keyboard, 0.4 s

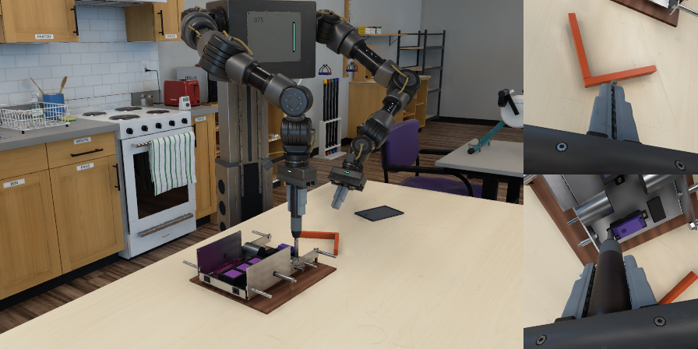R 86 430 1261, 0 100 0, -59 0 81, 30. L 228 503 1505, -44 74 -52, -81 -8 58, 2. Base. Camera 602, 0 26 97, 100 2 0

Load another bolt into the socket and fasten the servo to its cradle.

R> f1 w1 x30 L> a27 r5 s30 k8 e3 j2 x1
